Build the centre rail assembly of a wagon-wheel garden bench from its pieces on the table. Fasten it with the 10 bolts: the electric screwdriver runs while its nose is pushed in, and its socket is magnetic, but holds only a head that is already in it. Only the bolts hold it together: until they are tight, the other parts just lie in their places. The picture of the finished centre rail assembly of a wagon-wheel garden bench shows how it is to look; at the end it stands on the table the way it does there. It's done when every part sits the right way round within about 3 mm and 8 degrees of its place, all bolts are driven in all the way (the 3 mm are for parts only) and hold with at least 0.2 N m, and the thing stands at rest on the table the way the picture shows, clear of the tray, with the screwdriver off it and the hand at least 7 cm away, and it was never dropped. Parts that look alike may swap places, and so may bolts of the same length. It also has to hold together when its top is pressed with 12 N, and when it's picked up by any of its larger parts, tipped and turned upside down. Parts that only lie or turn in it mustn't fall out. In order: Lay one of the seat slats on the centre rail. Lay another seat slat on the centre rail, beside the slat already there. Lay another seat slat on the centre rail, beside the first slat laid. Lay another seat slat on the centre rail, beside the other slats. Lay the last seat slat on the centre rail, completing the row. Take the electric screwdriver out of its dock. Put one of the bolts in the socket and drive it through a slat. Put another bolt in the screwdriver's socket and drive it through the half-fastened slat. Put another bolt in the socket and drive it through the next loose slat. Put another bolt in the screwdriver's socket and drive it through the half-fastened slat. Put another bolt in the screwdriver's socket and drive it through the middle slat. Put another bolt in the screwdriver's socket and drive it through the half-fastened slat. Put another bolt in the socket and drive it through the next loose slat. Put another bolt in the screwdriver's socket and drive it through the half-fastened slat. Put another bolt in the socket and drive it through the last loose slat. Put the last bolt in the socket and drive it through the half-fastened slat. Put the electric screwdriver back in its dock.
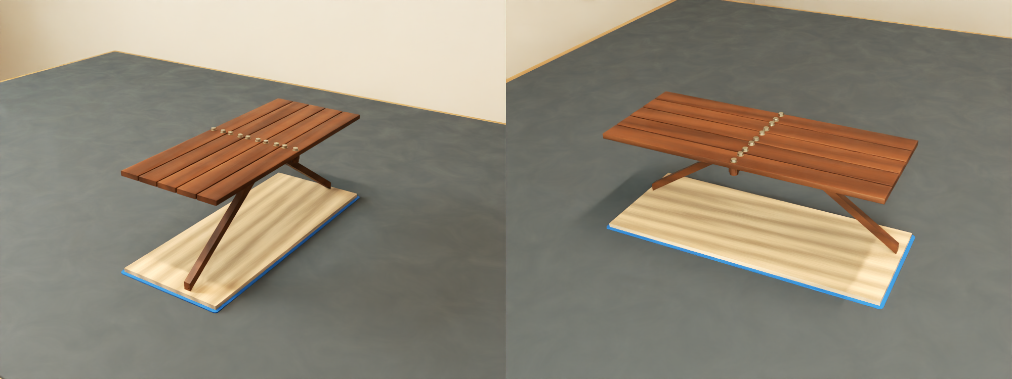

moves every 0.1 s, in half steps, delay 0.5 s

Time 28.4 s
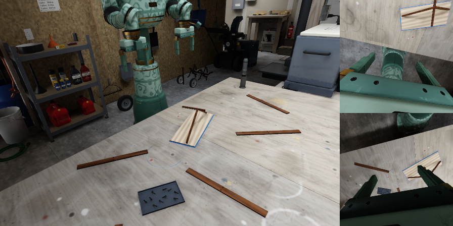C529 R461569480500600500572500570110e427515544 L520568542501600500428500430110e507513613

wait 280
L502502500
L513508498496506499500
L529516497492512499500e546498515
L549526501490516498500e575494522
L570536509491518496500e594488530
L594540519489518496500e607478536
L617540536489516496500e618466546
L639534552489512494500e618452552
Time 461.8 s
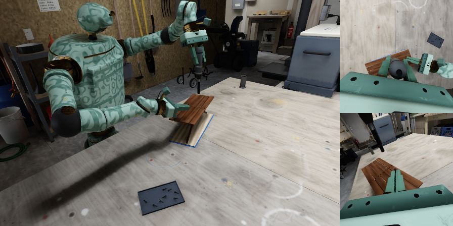C529 R518610457585526545546505411001e420579381 L532565467522591465415500447031e499545548

R521500516
hold
R500498500
hold
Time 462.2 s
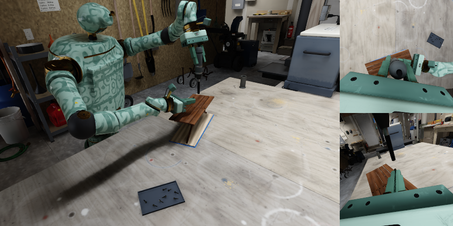C529 R526608467584517552553499415001e428586388 L532565467522591465415500447031e499545548

hold
hold
hold
hold
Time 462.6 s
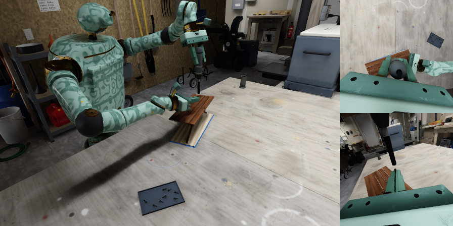C529 R530608469584516552553499415001e432587392 L532565467522591465415500447031e499545548

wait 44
L496502501
L492506499
L494508499
L496508501
L498506502
L498502502
L498500502
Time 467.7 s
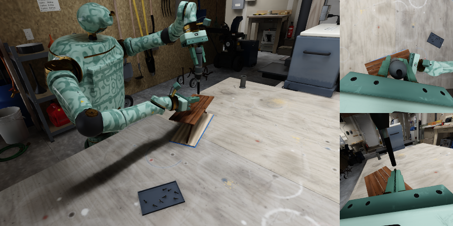C529 R530608469584516552553499415001e433587392 L532565467522591465415500447031e499546548

L498500500
L500500498
L500500498
L499500504
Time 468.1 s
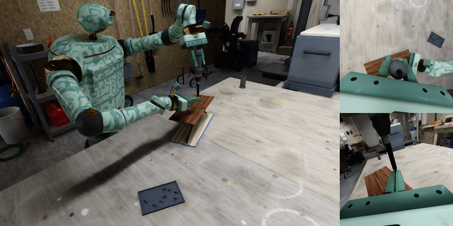C529 R530608469584516552553499415001e433587392 L531567467522591465415500447031e499547549

L495498507
L495498503
L495500495
L499500496
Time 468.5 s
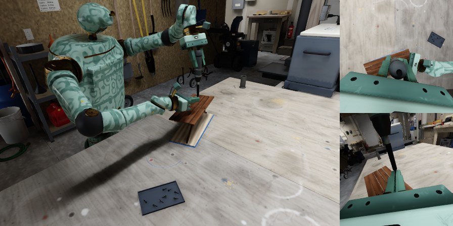C529 R530608469584517552552499415001e433587392 L532568467522591465415500447031e499547548

L504498503
L499498506
L493498505
L494498497
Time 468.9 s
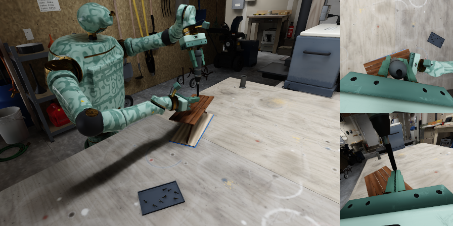C529 R530608470584517552553499415001e433587392 L531568467523591465415500447031e499548550

L501498494
hold
L500498502
L495498503
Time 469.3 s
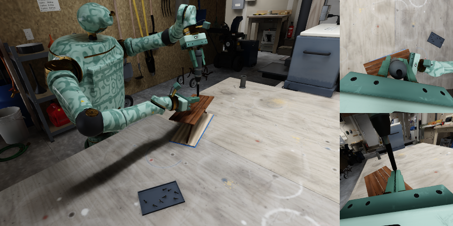C529 R530608470584517552553499415001e433587392 L531568467523591465415500447031e499547549

hold
L498500502
hold
Le499488506
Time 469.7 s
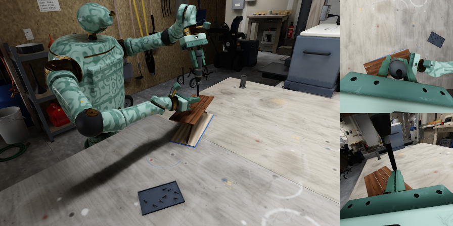C529 R531608469584517552552499415001e433587392 L532568467522591466415500447031e499547548

hold
hold
hold
hold
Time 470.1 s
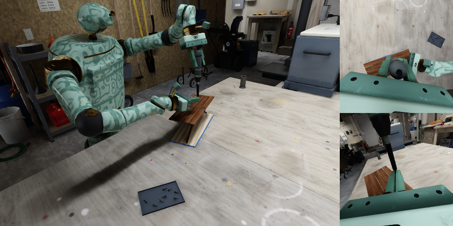C529 R530608469584517552553499415001e433587392 L531568467523591465415500447031e499547549

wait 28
L498500500
L498504500
hold
L498504502
L498504502
hold
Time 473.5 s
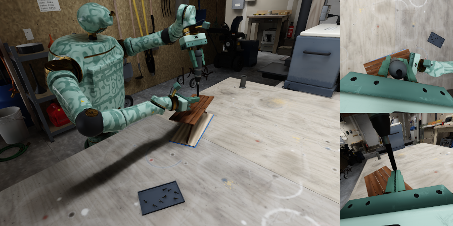C529 R530608469584517552553499415001e433587392 L531568467523591465415500447031e499546550

L498504500
L498506500
hold
hold
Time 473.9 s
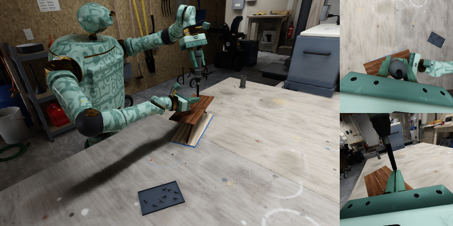C529 R530609469584517552553499415001e433587392 L531568467523591465415500447031e499546550

hold
hold
hold
hold
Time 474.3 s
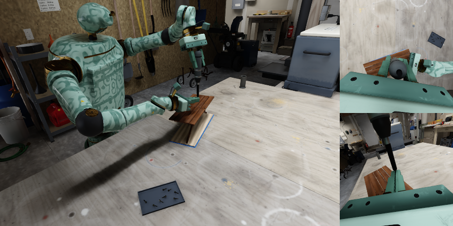C529 R530609469584517552553499415001e433587392 L531569467523591465416501446031e499546550

hold
hold
hold
hold
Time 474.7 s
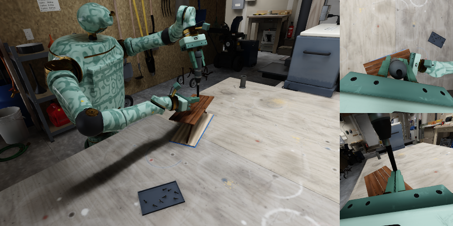C529 R530608469584517552553499415001e433587392 L531569467523591465416501446031e499546550

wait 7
L498500500
R498496502500500498514 L498498500
R498496502500500498510 L498496500
hold
R498502500 L498492502
L496492501
L498488502
L500482502
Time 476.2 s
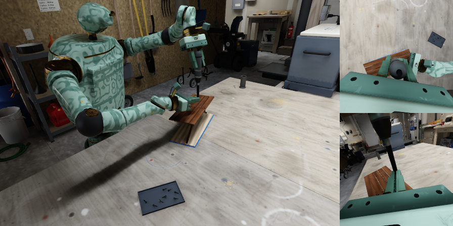C529 R530608469584516552553499415015e433587392 L531569467522591465415500447031e499546550

L500474500
L498470500
L498474500
L498486502
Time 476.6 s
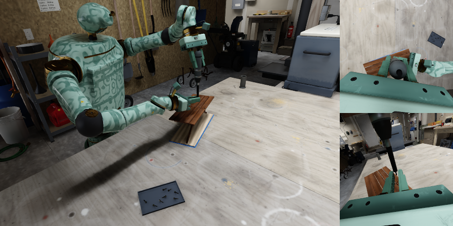C529 R530608469584516552553499415011e432587392 L531569467522591465415500447031e499546550

hold
hold
hold
hold
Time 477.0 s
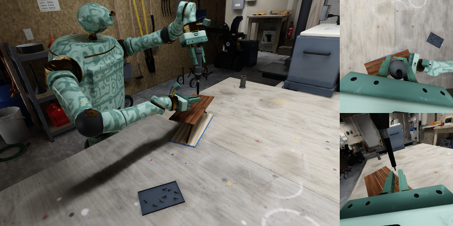C529 R530608469584516552553499415011e432587392 L531564467522591465415500447031e498544549

hold
hold
hold
hold
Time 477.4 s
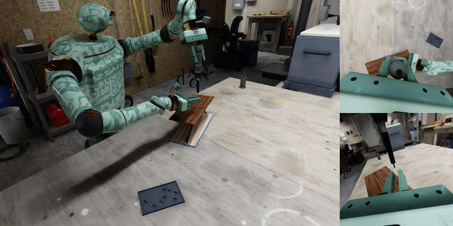C529 R530608469584516552553499415011e432587392 L531563467522591465415500447031e498543548

hold
hold
hold
hold
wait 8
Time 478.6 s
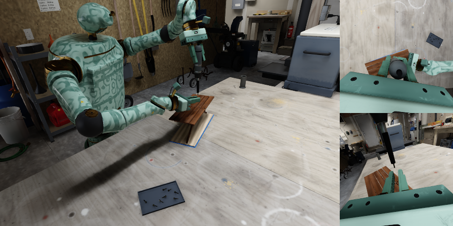C529 R530608469584516552553499415011e432587392 L531563467522591465415500447031e498543548

hold
hold
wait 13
R496500499500500502503 L498498502
R485502493494500509500 L501504506
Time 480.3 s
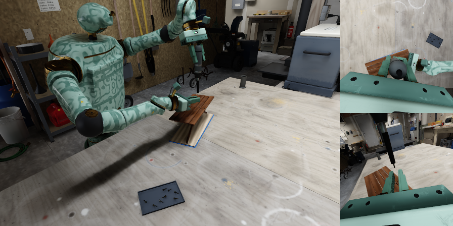C529 R530608469584516552553499415011e432587392 L531563467522591465415500447031e498543548

R475502483489498518492 L506514511
R473506473480498531500 L514526521
R478516465474500542495 L518536526
R504522468474500542500 L516538525
R527526476478500533500 L512538521
R533526486484502521500 L508536514
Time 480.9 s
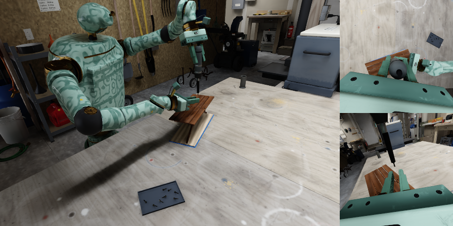C529 R528609468583521551553499415014e433585391 L532564468522591465415500447031e498543549

R523528494490502512500 L502534509
R512530502495500507500 L500528502
R505528505 L500518500
R503518505 L500508500
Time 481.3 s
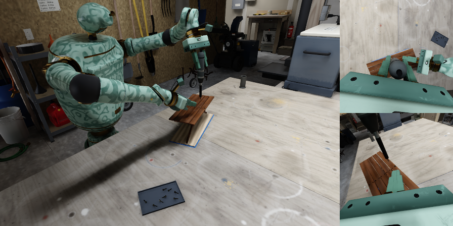C529 R527612462573550547554500416000e437556391 L535572472523591465415500447031e500549554

hold
R498498502 L498496502
hold
hold
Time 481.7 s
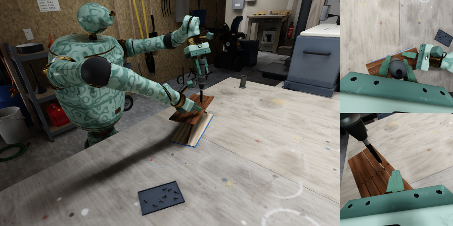C529 R531619461569559543553500415000e445547400 L537579474522591465415500447031e501554556

hold
hold
hold
hold
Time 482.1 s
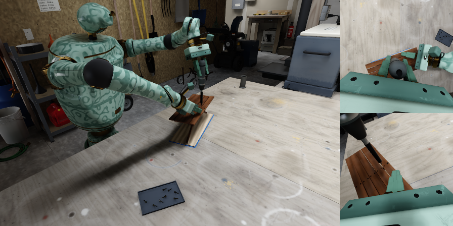C529 R532621462569559543553499415000e446549401 L537580474522591465415500447031e501555557

hold
hold
hold
hold
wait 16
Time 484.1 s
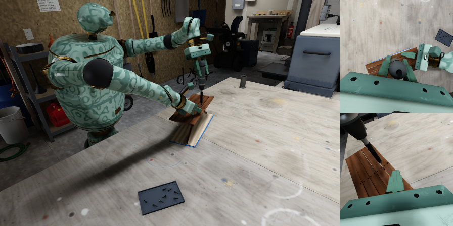C529 R532621462569559543553499415000e446549401 L537580474522591465415500447031e501555557

hold
hold
hold
hold
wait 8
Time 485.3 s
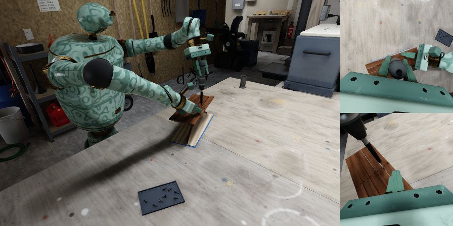C529 R532621462569559543553499415000e446549401 L537580474522591465415500447031e501555557

hold
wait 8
L498500502
L500506502
L502510500
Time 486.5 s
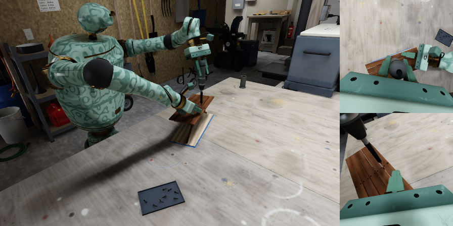C529 R532621462569559543553499415000e446549401 L537580474522591465415500447031e501555557

L500512500
L498510500
L498508502
L498504500
L500502498
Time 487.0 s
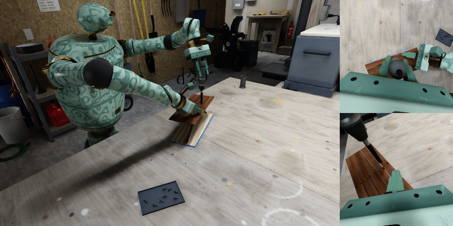C529 R532621462569559543553499415000e446549401 L537582474522591465415500447031e502555557

hold
L497500504
L497500508
L496500501
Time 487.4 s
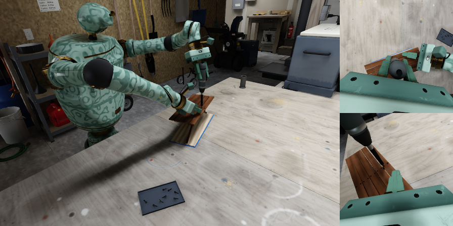C529 R532621462569559543553499415000e446549401 L537584474522591465415500447031e502557557

hold
L500500498
L502500502
L497500504
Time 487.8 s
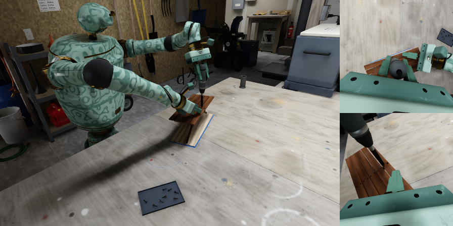C529 R532621462569559543553499415000e446549401 L537585474522591465415500447031e502557557

L493498503
L496500499
L501500496
L500500500
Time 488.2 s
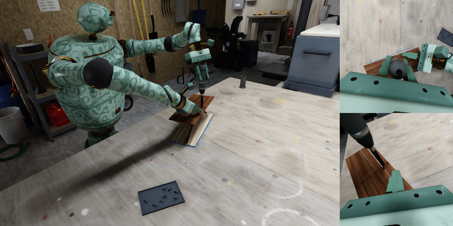C529 R532621462569559543553499415000e446549401 L537586473522591465415500447031e502558557

hold
L497500504
hold
hold
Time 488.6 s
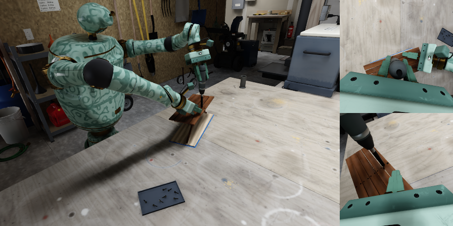C529 R532621462569559543553499415000e446549401 L537586473523591465415500447031e502558558

hold
hold
hold
hold
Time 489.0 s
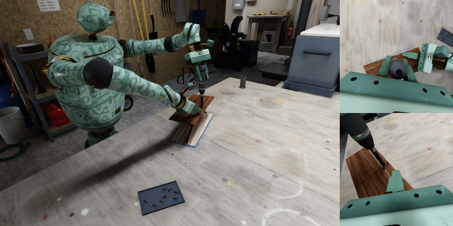C529 R532621462569559543553499415000e446549401 L537586474523591465415500447031e502558557

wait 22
L500502500
L500504500
L498506500
hold
L500504502
L500506502
hold
hold
L500506500
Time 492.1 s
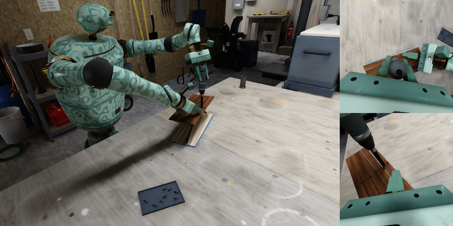C529 R532620462569559543553499415000e446549401 L537586474523591465415500447031e502559557

hold
hold
L500506500
hold
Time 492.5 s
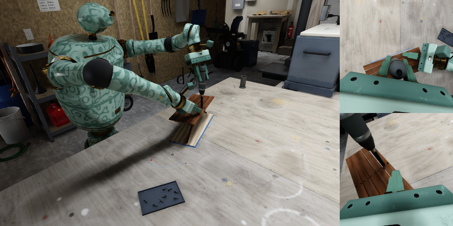C529 R532620462569559543553499415000e446549401 L537587474523591464415500447031e502559558

hold
L498506500
hold
L500506500
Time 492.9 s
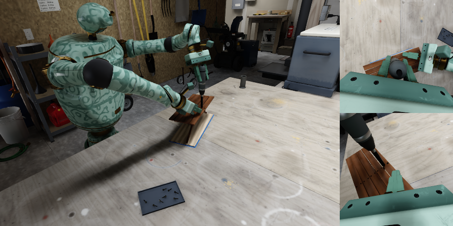C529 R532620462569559543553499415000e446549401 L537587474523591465415500447031e502559558

hold
L500506500
hold
hold
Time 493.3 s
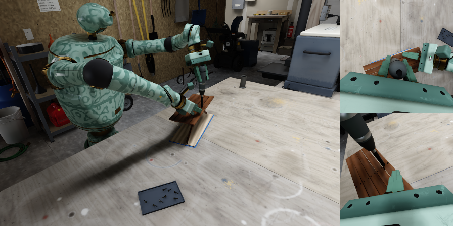C529 R532620462569559543553499415000e446549401 L537587474523591465415500447031e502559558

L500506500
hold
hold
L498506500
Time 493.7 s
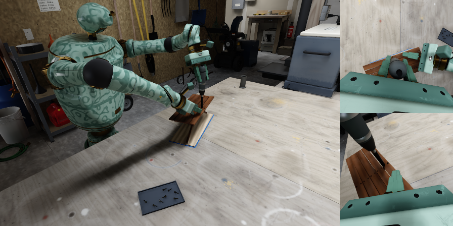C529 R532620462569559543553499415000e446549401 L537587474523591465415500447031e502559558

hold
L500506502
hold
L500508500
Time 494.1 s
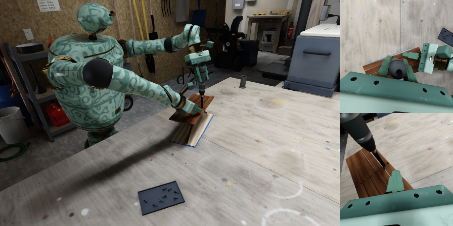C529 R532620462569559543553499415000e446549401 L537588474523591465415500447031e502559558

hold
hold
hold
hold
